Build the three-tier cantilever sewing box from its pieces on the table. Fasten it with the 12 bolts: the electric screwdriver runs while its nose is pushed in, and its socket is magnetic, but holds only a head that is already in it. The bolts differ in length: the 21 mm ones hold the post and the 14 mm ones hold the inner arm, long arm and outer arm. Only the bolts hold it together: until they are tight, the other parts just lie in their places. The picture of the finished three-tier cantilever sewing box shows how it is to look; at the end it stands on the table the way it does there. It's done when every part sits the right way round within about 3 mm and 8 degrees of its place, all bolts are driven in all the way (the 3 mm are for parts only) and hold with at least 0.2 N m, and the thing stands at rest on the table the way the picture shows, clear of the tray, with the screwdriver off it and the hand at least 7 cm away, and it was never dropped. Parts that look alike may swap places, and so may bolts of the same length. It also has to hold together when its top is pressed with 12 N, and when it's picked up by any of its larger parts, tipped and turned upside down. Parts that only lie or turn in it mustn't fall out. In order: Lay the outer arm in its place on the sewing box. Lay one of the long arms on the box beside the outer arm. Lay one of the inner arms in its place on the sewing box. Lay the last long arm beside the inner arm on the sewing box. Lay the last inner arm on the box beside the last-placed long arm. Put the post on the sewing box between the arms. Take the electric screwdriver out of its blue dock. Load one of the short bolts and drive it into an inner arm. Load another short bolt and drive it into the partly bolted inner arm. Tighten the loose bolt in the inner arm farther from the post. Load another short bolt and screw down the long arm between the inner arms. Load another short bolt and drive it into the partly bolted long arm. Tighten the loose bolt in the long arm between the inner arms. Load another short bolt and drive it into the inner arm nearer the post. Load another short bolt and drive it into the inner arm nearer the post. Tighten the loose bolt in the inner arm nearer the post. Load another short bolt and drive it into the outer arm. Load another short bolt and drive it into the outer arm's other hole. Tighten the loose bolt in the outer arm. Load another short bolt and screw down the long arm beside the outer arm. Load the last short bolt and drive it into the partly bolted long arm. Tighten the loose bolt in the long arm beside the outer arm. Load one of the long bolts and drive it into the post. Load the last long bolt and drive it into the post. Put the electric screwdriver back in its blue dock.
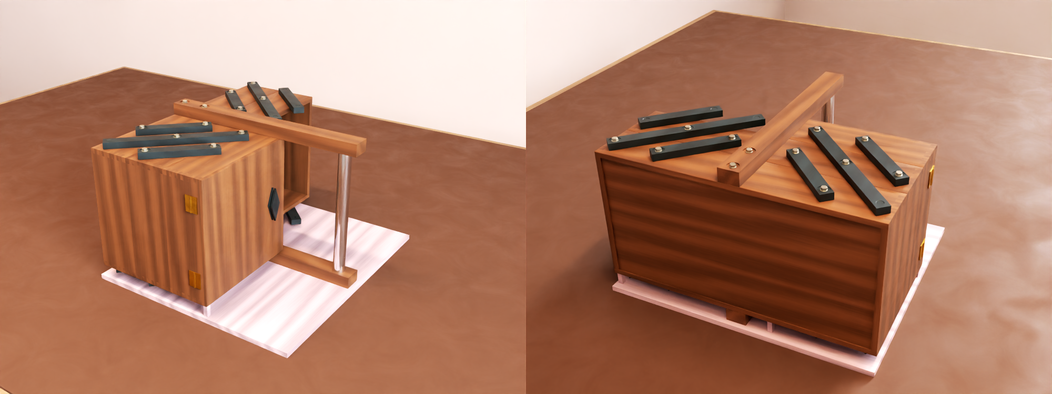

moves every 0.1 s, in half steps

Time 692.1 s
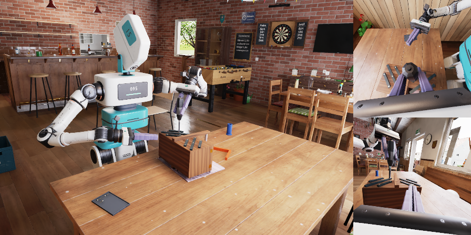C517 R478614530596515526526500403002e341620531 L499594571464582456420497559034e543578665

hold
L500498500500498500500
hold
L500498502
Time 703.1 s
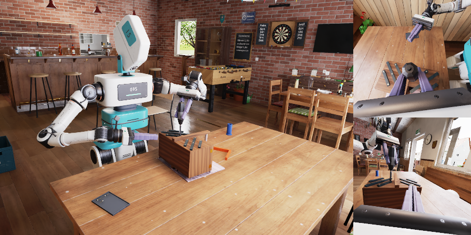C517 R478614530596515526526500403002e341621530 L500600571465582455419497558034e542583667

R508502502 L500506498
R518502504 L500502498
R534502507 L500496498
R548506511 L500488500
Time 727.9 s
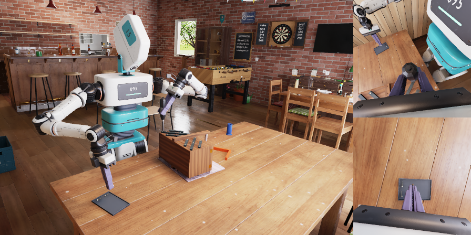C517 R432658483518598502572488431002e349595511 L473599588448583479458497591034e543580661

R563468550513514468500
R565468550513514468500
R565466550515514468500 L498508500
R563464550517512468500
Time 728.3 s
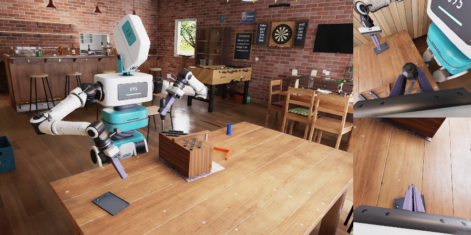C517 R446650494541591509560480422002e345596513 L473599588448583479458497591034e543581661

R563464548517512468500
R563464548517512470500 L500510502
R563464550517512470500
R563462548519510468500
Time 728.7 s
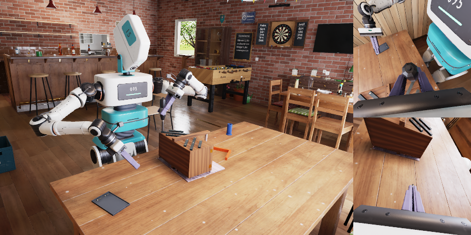C517 R459642505561578515548479415002e343598514 L473599588448582479458497591034e543581661

R561464548519510468500
R561462548519510470500
R561462550521508471500
R561462548521508471500
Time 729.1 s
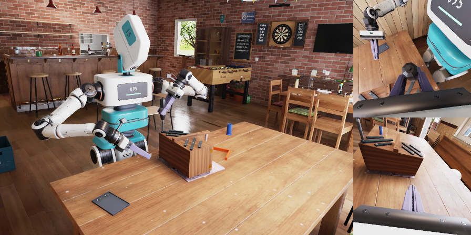C517 R472633515578559521537483409002e344603516 L473599588447582479458497591034e543581661

R561460548521508471500
R559460548521508473500
R559460548521506473500
R559460548521504471500
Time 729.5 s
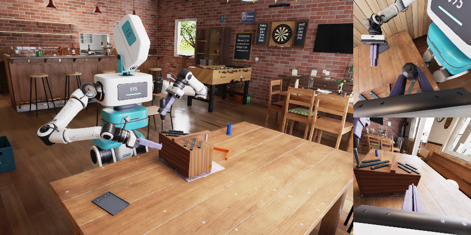C517 R485624526589538524530490405002e348611519 L473599588448582478458498591034e543581661

R557462546523504471500
R555466541521504475500
R555472537517504478500
R553482531512502484500
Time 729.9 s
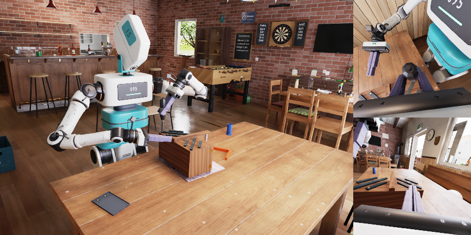C517 R497618535595517526526499404002e357621523 L473599588447582478458497591034e543581661

R547492523
R538500513502500498500
R526502509
R514502502
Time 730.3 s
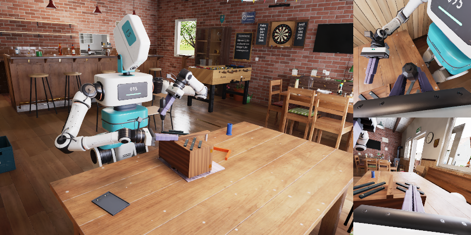C517 R504617538595515526527500404002e365625525 L473599588447582478458497591034e543581661

R506500500
hold
hold
hold
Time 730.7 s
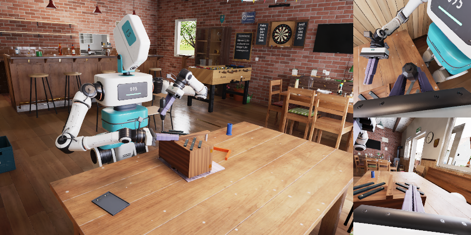C517 R505617538595515526526500404002e365625525 L473599588448582478458497591034e543581661

hold
hold
Re502510510 Le500494504
hold
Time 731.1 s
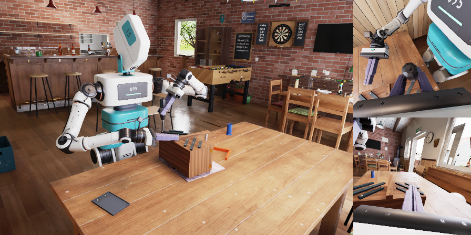C517 R505617538595515526526500404002e366625525 L473599588447582479458497591034e543580661

L500508502
L500504500
L502494502
L500482500
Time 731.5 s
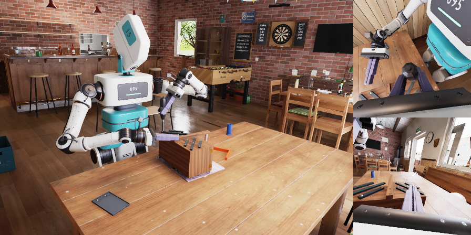C517 R505617538595515526526500404002e366626526 L474598588448583479459497591034e543579661

L500468500
L500456500
L500458500
L500466500
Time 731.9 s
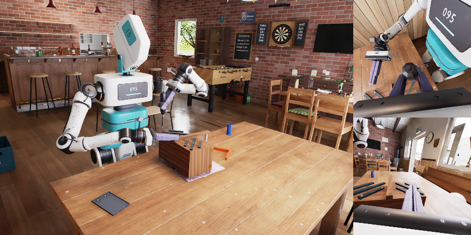C517 R505617538595515526526500404002e366626526 L474590588448583479458497591034e543576658

L500480500
hold
L500498500
hold
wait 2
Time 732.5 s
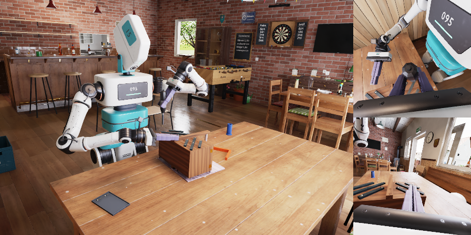C517 R505617538595515526526500404002e366626526 L473588588448583479459497591034e543574657

hold
hold
hold
hold
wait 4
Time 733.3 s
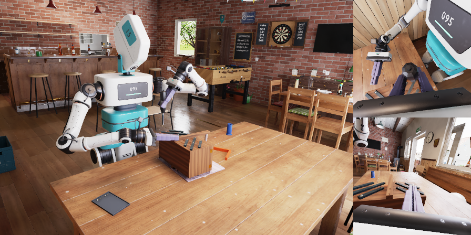C517 R505617538595515526526500404002e366626526 L473588588448583479458497591034e543574657

hold
hold
hold
hold
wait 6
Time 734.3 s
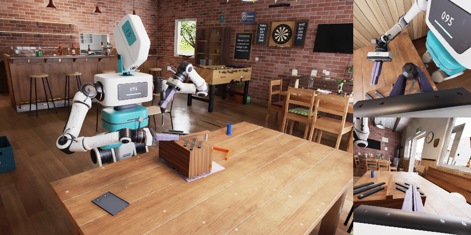C517 R505617538595515526526500404002e366626526 L473588588448583479458497591034e543574657

hold
hold
hold
hold
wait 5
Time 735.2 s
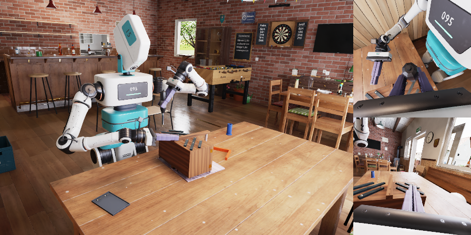C517 R505617538595515526526500404002e366626526 L473588588448583479458497591034e543574657

hold
hold
hold
hold
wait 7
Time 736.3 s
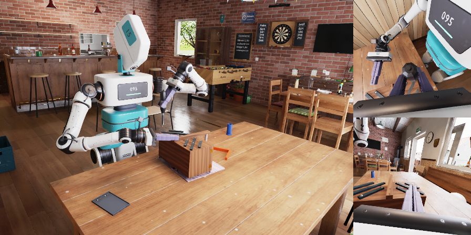C517 R505617538595515526526500404002e366626526 L473588588448583479458497591034e543574657

hold
hold
hold
hold
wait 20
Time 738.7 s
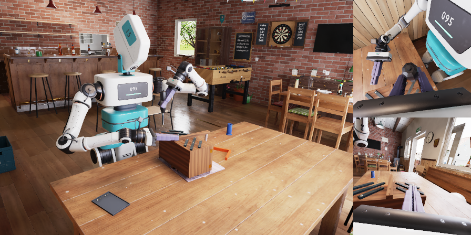C517 R505617538595515526526500404002e366626526 L473588588448583479458497591034e543574657

hold
hold
hold
hold
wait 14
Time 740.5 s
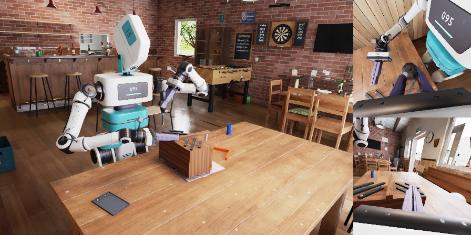C517 R505617538595515526526500404002e366626526 L473588588448583479458497591034e543574657

hold
hold
hold
hold
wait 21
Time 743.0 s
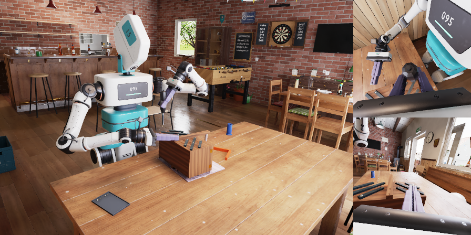C517 R505617538595515526526500404002e366626526 L473588588448583479458497591034e543574657

hold
hold
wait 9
L500500502
L500504502
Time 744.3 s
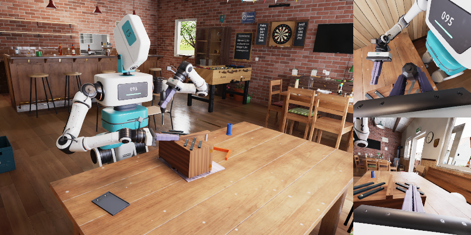C517 R505617538595515526526500404002e366626526 L473588588448583479458497591034e543574657

L500512500
L500522500
L500524502
L500520502
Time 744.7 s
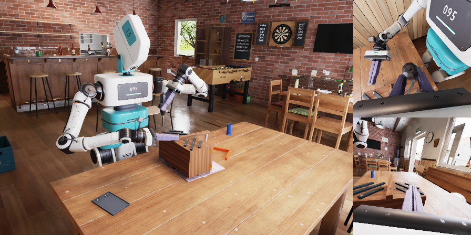C517 R505617538595515526526500404002e366626526 L473593588447582479459497591034e543577659

L500510500
L500502500
hold
hold
hold
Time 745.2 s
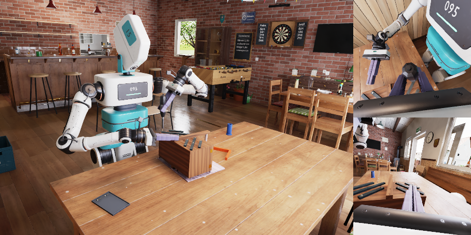C517 R505617538595515526526500404002e366626526 L473594588448583479458497591034e543577660

hold
hold
hold
hold
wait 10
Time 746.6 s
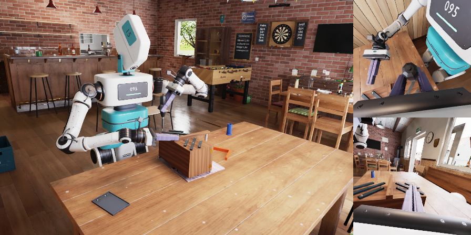C517 R505617538595515526526500404002e366626526 L473594588448583479458497591034e543577660

hold
hold
hold
hold
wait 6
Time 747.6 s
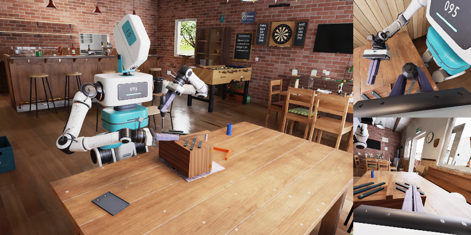C517 R505617538595515526526500404002e366626526 L473594588448583479458497591034e543577660

hold
hold
hold
hold
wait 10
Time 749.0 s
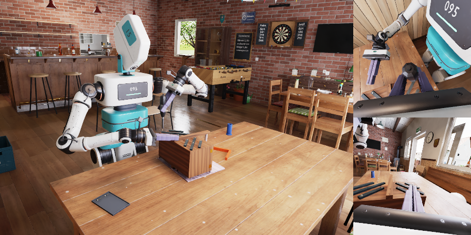C517 R505617538595515526526500404002e366626526 L473594588448583479458497591034e543577660

hold
hold
hold
hold
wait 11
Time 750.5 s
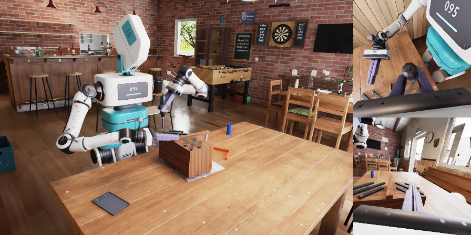C517 R505617538595515526526500404002e366626526 L473594588448583479458497591034e543577660

hold
hold
hold
hold
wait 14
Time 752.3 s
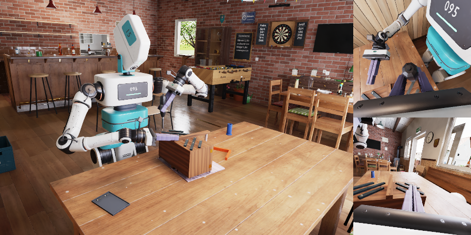C517 R505617538595515526526500404002e366626526 L473594588448583479458497591034e543577660

hold
hold
hold
hold
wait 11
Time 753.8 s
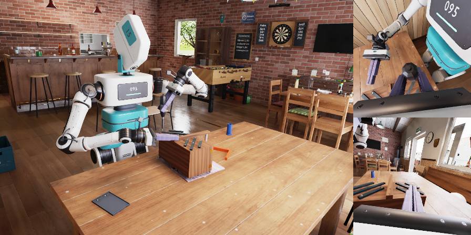C517 R505617538595515526526500404002e366626526 L473594588448583479458497591034e543577660

hold
hold
hold
hold
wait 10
